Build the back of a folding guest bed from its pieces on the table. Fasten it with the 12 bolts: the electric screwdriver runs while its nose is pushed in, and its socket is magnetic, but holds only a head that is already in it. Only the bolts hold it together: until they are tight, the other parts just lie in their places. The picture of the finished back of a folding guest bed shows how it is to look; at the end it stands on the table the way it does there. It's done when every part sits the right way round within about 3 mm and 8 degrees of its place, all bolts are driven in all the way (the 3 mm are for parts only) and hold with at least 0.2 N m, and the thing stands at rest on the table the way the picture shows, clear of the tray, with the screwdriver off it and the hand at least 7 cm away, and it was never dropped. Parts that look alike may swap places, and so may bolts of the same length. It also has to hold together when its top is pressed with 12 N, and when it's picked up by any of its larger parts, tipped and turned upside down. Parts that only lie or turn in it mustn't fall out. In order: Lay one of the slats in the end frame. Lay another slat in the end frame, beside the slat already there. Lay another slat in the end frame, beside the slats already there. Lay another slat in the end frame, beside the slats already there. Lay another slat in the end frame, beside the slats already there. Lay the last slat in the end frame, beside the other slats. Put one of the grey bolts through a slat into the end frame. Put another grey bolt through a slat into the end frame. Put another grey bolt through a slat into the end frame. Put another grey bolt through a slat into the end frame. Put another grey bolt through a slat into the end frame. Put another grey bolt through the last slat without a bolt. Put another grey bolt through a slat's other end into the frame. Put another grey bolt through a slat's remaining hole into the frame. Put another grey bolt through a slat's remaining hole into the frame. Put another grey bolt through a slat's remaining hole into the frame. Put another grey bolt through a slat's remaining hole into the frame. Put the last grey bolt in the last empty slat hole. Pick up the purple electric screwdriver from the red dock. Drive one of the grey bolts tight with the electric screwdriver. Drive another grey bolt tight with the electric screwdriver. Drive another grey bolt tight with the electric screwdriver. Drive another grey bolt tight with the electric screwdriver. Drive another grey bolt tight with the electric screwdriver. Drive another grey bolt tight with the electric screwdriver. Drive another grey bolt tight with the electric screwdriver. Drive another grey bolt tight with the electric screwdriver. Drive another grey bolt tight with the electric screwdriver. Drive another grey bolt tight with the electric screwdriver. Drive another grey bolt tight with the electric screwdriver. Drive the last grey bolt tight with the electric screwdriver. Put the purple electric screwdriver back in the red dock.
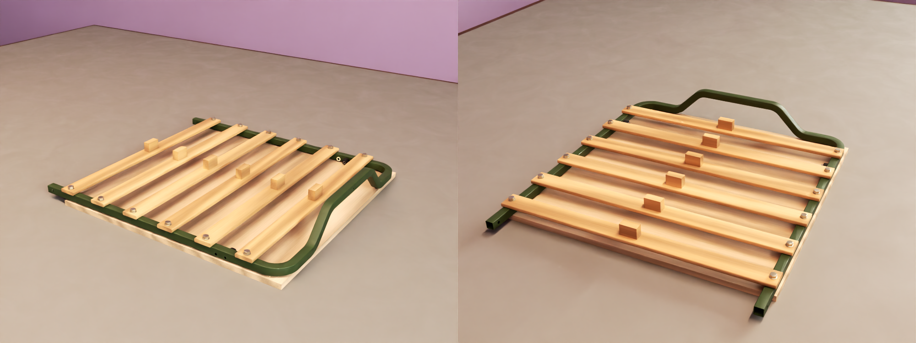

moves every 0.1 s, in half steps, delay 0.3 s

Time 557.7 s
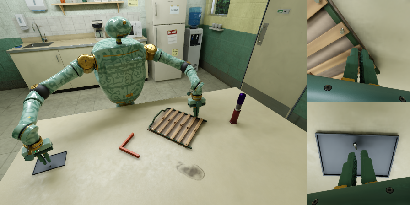C534 R357667368501600500419501442009e334599436 L569666456504598481598500519006e562607538

hold
L500502500
hold
hold
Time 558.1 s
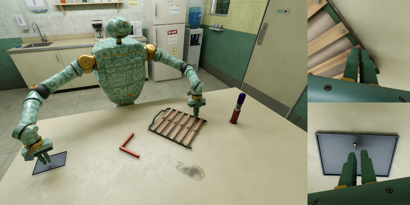C534 R357667368501600500419501442009e334599436 L569666456503598481598500519006e561610538

hold
hold
hold
hold
